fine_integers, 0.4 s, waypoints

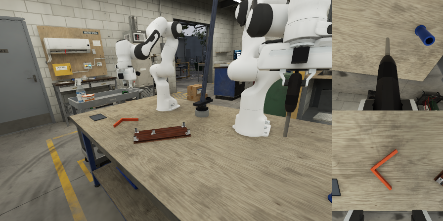R 400 -330 1028, 0 0 -100, 0 100 0, 55. L 349 572 1085, 27 5 -96, -19 98 -1, 28. Camera 923 667 1168, -62 -72 -30, -74 67 -7
39955,-32983,102818,-28,31410,-37,5473,34943,57228,108487,-2754,28467,309,2828

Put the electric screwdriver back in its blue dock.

39959,-32976,102818,7,31429,-79,5473,35801,67196,107487,-8923,27303,1251,4
